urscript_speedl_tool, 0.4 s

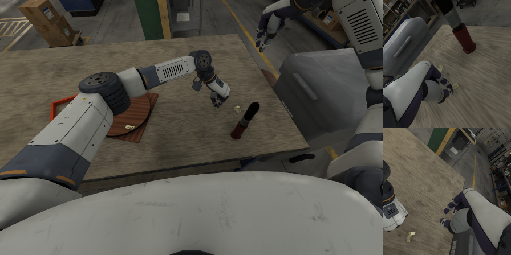R 233 239 458, 0 100 0, -13 0 99, 4, tips 15 33 124, 16 61 125, 6 44 74, -10 40 66, -21 40 59. L 122 482 401, 0 100 0, -97 0 26, 0, tips 15 -40 124, 17 -52 126, 7 -45 63, -10 -42 57, -21 -41 52. Base. Camera 532, 0 87 50, 100 0 0

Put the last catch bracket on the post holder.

speedl(in_tool([0.000, 0.000, 0.000, 0.00, 0.00, 0.00]), a=5) # right
rq_move(244) # right
set_thumb([0.000, 0.000, 0.000]) # right
set_index([0.000, 0.000, 0.000]) # right
set_middle([0.000, 0.000, 0.000]) # right
set_ring([0.000, 0.000, 0.000]) # right
set_little([0.000, 0.000, 0.000]) # right
speedl(in_tool([0.034, 0.183, -0.060, 0.00, 0.01, -0.52]), a=5) # left
rq_move(255) # left
set_thumb([0.000, 0.000, 0.000]) # left
set_index([0.000, 0.000, 0.000]) # left
set_middle([0.000, 0.000, 0.000]) # left
set_ring([0.000, 0.000, 0.000]) # left
set_little([0.000, 0.000, 0.000]) # left
set_base([0.000, 0.000, 0.000])
